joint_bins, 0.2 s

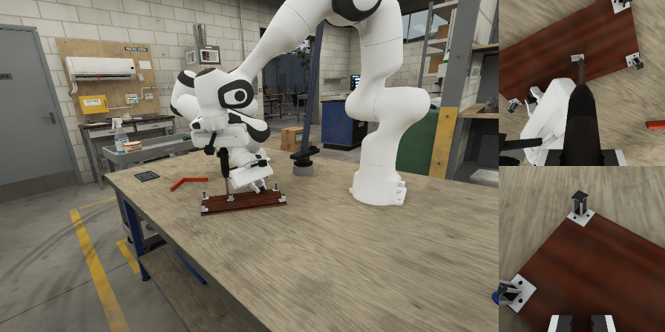R joints 160 -68 -119 151 20 -33 82, 323 26 791, 0 70 -72, 100 0 0, 14. L joints 8 14 34 124 8 49 -112, 452 -19 959, -21 -13 -97, 53 -85 0, 28. Camera 923 667 1168, -62 -72 -30, -74 67 -7

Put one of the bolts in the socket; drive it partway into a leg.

128 128 128 128 128 128 128 45 128 128 128 128 128 128 128 0
